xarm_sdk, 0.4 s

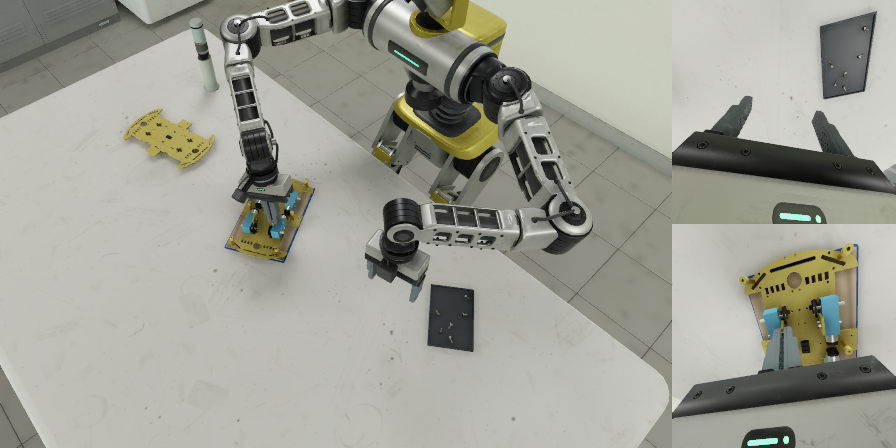R 479 -39 809, 5 20 -98, 54 -83 -14, 2. L 431 309 897, 0 0 -100, -26 97 1, 84. Base. Camera 858 651 1822, -38 -46 -80, -76 65 -1
right.set_servo_cartesian([479.1, -39.3, 808.5, -171.6, -8.7, 31.9])
right.set_gripper_position(18)
left.set_servo_cartesian([430.6, 309.1, 897.0, 179.7, 0.0, -165.0])
left.set_gripper_position(652)
base.move(0.0, 0.0, 0.0)

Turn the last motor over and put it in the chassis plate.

right.set_servo_cartesian([473.9, -38.1, 806.8, -177.1, -8.1, 32.2])
right.set_gripper_position(0)
